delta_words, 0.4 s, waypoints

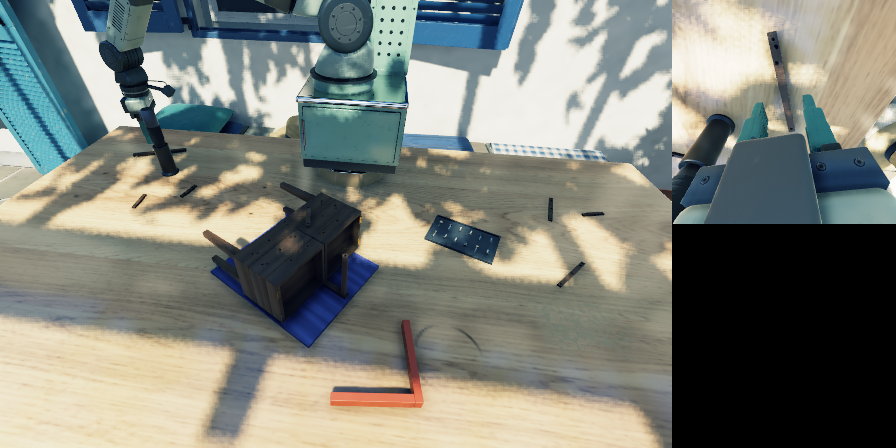R -546 441 896, 0 100 0, -24 0 97, 44. Camera 502, 1 66 75, 100 -1 0

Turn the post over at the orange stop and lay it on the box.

R down 11 away 1 tipaway 0
